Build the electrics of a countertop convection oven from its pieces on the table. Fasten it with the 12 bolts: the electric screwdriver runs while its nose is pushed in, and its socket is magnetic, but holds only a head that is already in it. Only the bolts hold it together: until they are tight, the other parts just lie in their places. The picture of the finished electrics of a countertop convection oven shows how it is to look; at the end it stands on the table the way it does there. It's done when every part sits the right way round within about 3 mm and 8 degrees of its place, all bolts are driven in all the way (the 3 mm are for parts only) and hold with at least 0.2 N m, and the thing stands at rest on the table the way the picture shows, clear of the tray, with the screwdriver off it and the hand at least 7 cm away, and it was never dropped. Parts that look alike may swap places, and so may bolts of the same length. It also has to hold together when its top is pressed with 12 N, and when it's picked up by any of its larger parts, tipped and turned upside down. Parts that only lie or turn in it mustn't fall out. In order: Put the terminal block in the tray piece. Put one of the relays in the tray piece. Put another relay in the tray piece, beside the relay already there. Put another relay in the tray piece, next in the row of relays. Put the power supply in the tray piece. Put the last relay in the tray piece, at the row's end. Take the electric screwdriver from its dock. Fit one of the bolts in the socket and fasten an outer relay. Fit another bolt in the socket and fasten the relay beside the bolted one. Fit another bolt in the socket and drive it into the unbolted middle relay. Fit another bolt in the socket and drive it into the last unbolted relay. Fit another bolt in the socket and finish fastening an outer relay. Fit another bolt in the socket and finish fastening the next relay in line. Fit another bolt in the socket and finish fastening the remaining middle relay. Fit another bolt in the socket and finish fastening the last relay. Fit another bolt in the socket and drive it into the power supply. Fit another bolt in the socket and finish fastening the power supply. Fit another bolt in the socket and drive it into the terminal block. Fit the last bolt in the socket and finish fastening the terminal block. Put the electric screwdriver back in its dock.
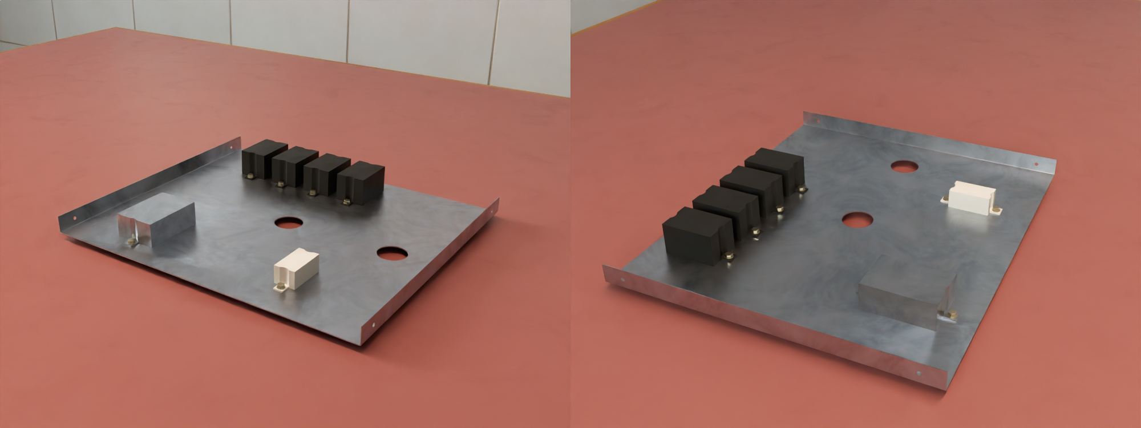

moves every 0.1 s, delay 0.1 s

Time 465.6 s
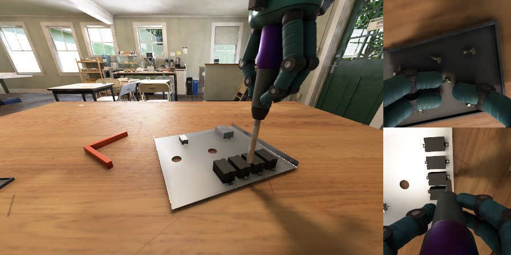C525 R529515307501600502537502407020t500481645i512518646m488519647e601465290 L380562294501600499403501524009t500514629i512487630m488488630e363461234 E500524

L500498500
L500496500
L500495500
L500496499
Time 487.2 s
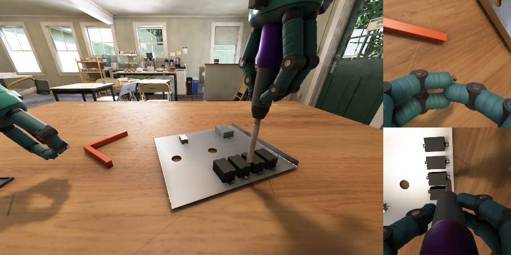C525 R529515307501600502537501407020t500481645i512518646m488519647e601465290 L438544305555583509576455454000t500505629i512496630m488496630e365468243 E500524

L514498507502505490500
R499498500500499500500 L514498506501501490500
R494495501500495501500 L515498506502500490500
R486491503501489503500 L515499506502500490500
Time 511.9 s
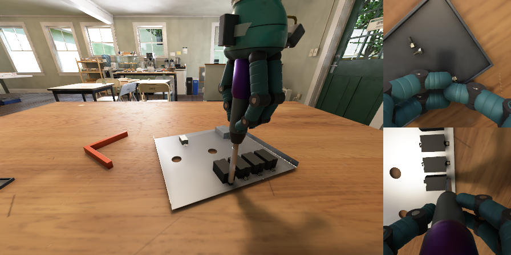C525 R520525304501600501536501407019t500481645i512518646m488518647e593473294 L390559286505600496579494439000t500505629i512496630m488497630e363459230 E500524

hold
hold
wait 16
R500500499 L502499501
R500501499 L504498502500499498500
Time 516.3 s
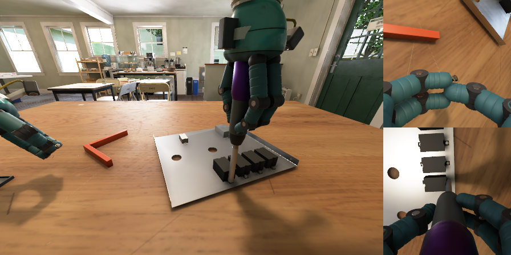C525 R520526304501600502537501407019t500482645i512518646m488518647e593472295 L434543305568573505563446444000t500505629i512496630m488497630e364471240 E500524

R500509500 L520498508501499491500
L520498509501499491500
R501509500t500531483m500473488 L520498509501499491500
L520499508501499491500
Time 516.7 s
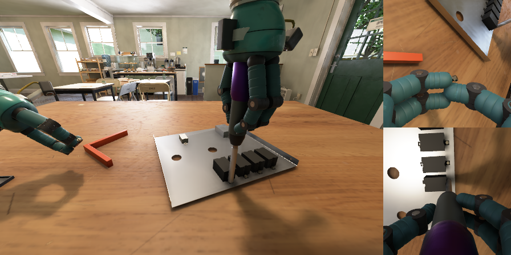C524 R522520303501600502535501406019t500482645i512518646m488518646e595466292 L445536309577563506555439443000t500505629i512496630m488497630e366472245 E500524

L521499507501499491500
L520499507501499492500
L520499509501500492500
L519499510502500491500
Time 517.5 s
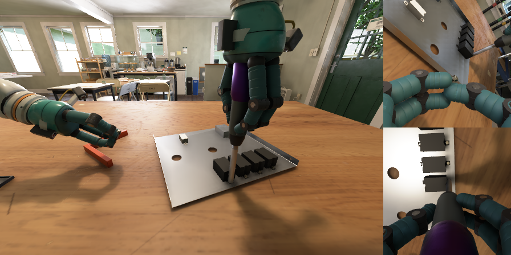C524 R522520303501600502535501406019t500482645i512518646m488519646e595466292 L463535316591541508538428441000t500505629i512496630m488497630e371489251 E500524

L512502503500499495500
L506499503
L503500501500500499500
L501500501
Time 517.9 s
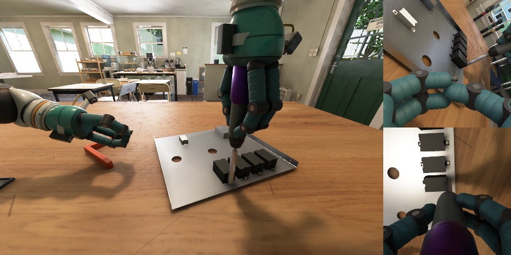C525 R520527304501600502537501407019t500482645i512518646m488519646e593473294 L465542317593534511534426442000t500505629i512496630m488497630e373501251 E500524

hold
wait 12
R501508499
R501507499
R501505500
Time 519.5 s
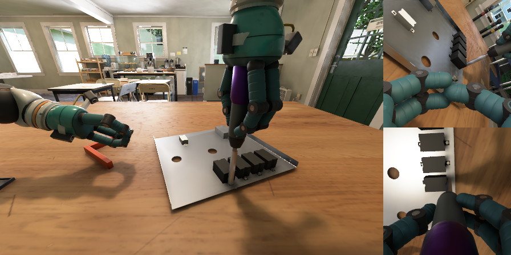C525 R520527304501600502537501407019t500482645i512518646m488519646e593473294 L466542318594534510533426441000t500505629i512496630m488497630e373501251 E500524

R501502500
R501498500
R501494500
R501489501
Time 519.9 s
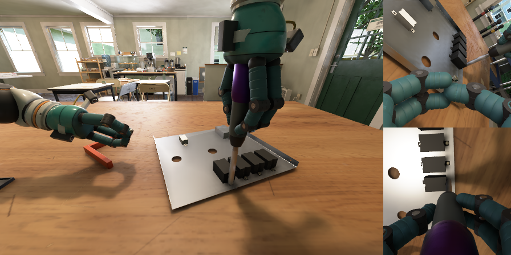C525 R520526304501600502537501407019t500482645i512518646m488519647e593472294 L466541318594534510533426441000t500505629i512496630m488497630e373501251 E500524

R499479501
R496472501500496501500
R490471503501490502500
R482473506501483505500
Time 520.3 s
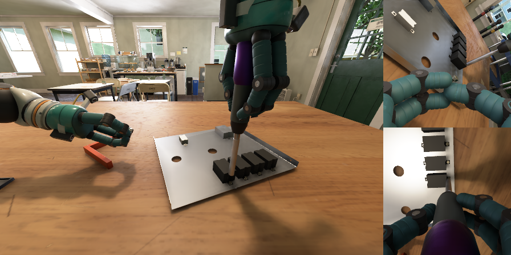C525 R519518304500600501539501408019t500482645i512518646m488519647e593468294 L466541318594534510533426441000t500505629i512496630m488497630e373501250 E500524

R476477509501475507500
R472480512502469508500
R468480514503467509500
R466479515503467509500
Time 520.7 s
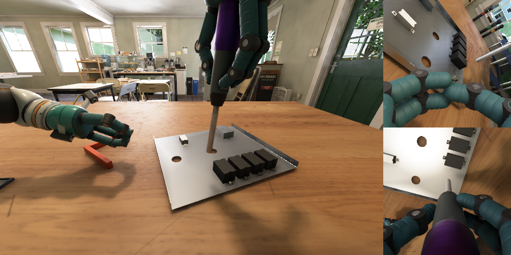C525 R509508308491600502568508427019t500482645i512518646m488519647e587466296 L466541318594534510533426441000t500505629i512496630m488497630e373501250 E500524

R467479514505468509500
R469480513506469510500
R470482513507469510500
R470484513507471509500
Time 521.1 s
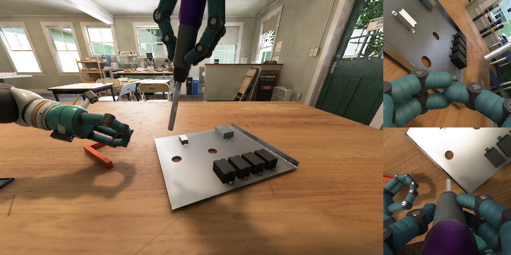C525 R495499314476597500592522467019t500482645i512518646m488519647e578465299 L466541318594534510533426441000t500505629i512496630m488497630e373501250 E500524

R474489511507476507500
R479496508505482506500
R486506504503490504500
R491513501501496502500
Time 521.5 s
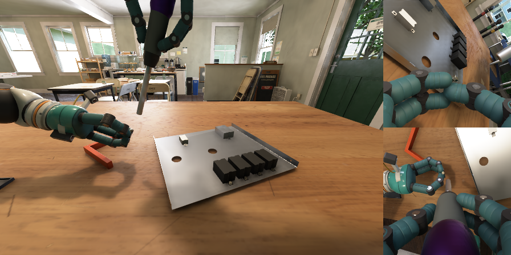C525 R483495318466594497594534505019t500482645i512518646m488519647e570466300 L466541318594534510533426441000t500505629i512496630m488497630e373501250 E500524

R494512499
R497507499
hold
hold
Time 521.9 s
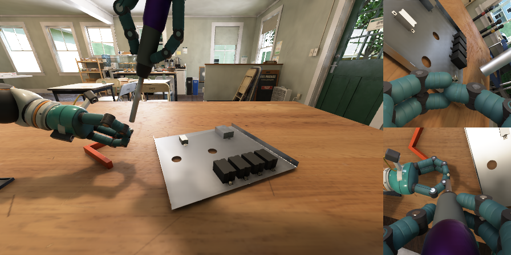C525 R480499318464593497593536508019t500482645i512518646m488519647e569469301 L466541318594534510533426441000t500505629i512496630m488497630e373501250 E500524

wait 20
Rt500530484
hold
hold
hold
hold
hold
Ri500476489
R500500501
R499502503
R498504504
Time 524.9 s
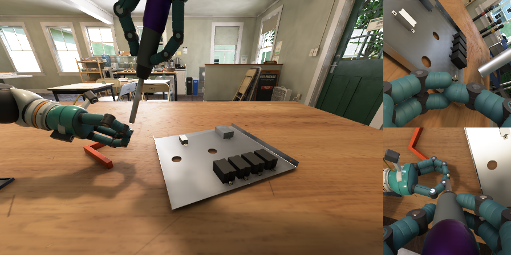C525 R480500319464593497593536508019t500482645i512518646m488519647e569469301 L466542318594534510533426441000t500505629i512496630m488497630e373501250 E500524

R498503505
R499503504
R499505502
R498507501
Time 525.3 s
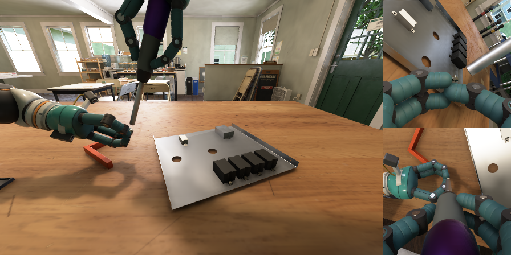C525 R479502320464593497593536508019t500482645i512518646m488519647e568470301 L466542318594534510533426441000t500505629i512496630m488497630e373501250 E500524

R498505500
R499503500
R499502500
R499502500501499500500
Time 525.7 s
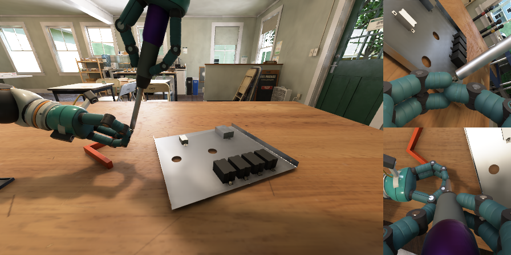C525 R478504320464593497593536508019t500482645i512518646m488519647e567471301 L466542318594534510533426441000t500505629i512496630m488497630e373501250 E500524

R499501500502496500500
R499501499505487500500
R499501499510474501500
R499500499514464502500
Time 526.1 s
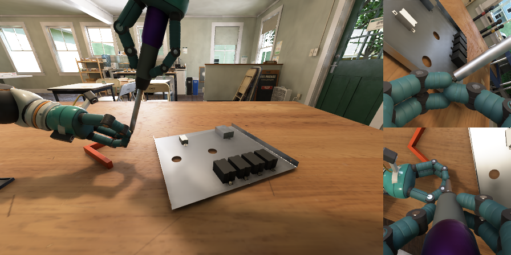C525 R478505320465593497591535524019t500482645i512518646m488519647e567472301 L466542318594534510533426442000t500505629i512496630m488497630e373501250 E500524

R500499500515462502500
R500499500509476501500
R500500500497507500500
R500500501488531499500
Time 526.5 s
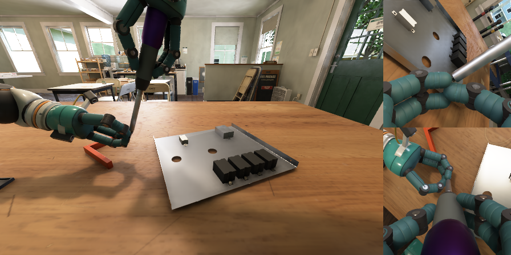C525 R478505320464593496573530562019t500482645i512518646m488519647e567473301 L466542318594534510533426442000t500505629i512496630m488497630e373501250 E500524

R500499501484543498500
R500499501483546498500 L500499500
R500500500483547498500
R500500500483547498500
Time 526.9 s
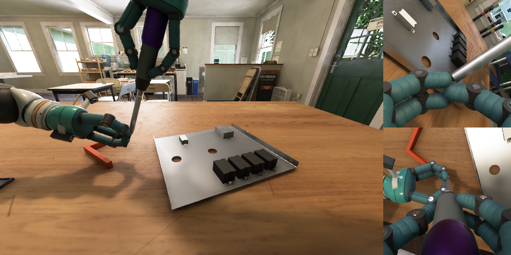C525 R478505321465594497594535499019t500482645i512518646m488519647e567472301 L466542318594534510533426441000t500505629i512496630m488497630e373501250 E500524

R500499500483545498500
R500499501489530499500
R500499500499502500500
R500499499505485501500
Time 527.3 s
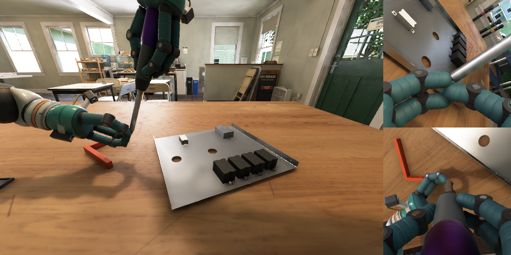C525 R478505321466594497580528447019t500482645i512518646m488519647e566471301 L466541318594534510533426441000t500505629i512496630m488497630e373501250 E500524

R500499499504489501500
hold
hold
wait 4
L500501500t500499499m500502499
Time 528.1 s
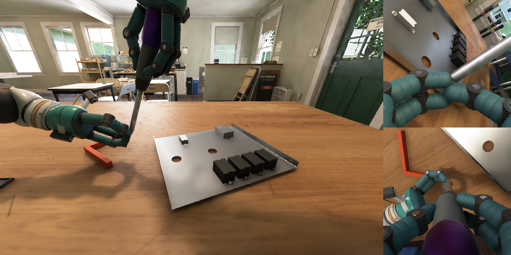C525 R478505321465594497586531459019t500482645i512518646m488519647e567471301 L466541318594534510533426441000t500505629i512496630m488497630e373501250 E500524

L499502500m500501500
L499504499i500501500
R500498500 L498506499t500499500
L498508499
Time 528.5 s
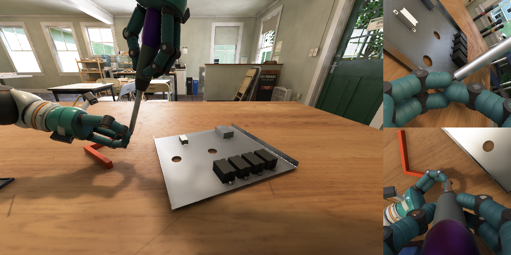C525 R478505321465594497586531459019t500482645i512518646m488519647e567471301 L465543317594534510533426441000t500505629i512497630m488496631e373501250 E500524

L497508499t500501500m500501500
L498506499t500501500
L499503500t500500499m500500499
Lt500499500
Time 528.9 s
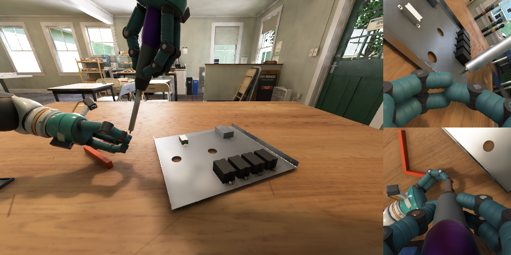C525 R477505321465594497586531459019t500482645i512518646m488519647e567471301 L464545317594534510533426441000t500507629i512497630m488496631e373503250 E500524

hold
hold
Lm500501500
hold
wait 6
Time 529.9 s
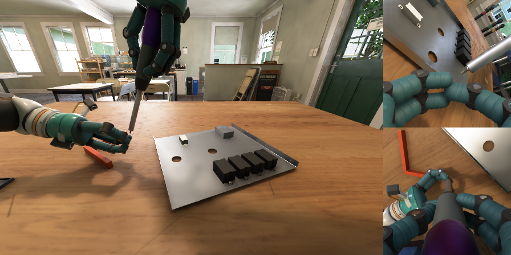C525 R478505321465594497586531459019t500482645i512518646m488519647e567471301 L464546317594534510533426441000t500506629i512497630m488496631e374503250 E500524

hold
hold
hold
hold
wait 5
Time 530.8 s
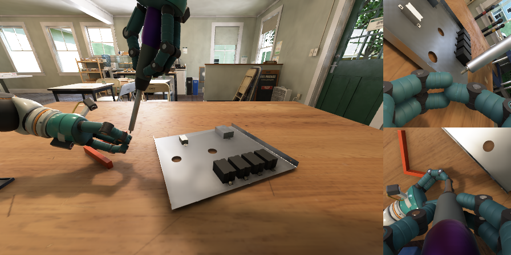C525 R478505321465594497586531459019t500482645i512518646m488519647e567471301 L464546317594534510533426441000t500506629i512497630m488496631e374503250 E500524

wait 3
R501500500500501499500 L499500500499500500500t500498499i500501499m500502499
R505501499500503498500 L495500499496498501500t500493495i500505496m500506496
R511501498499506496500 L490500498491495503500t500492495i500506496m500507496
R520502498497512494500 L483501496483492506500t500497497i500501498m500502497
